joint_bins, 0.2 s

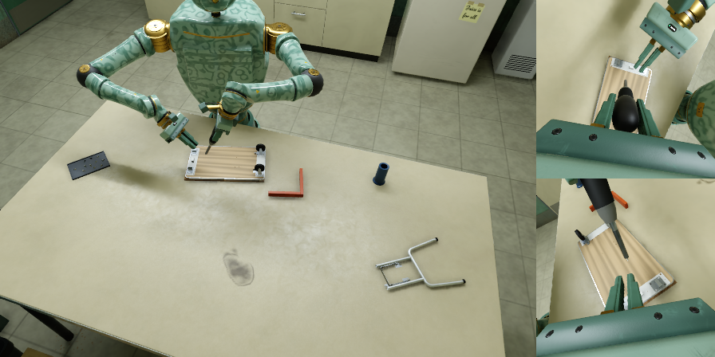R joints 85 53 -89 122 -112 46 -12, 471 -75 865, 20 69 -70, 93 -37 -10, 8. L joints 101 27 -79 91 136 -98 9, 514 29 968, -12 -41 -91, -99 -4 15, 34. Torso joints 231. Base. Camera 1477 246 1854, -65 -2 -76, -4 100 1

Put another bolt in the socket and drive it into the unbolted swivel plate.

133 140 126 125 142 142 127 15 136 101 119 108 123 115 126 56 128 128 128 128
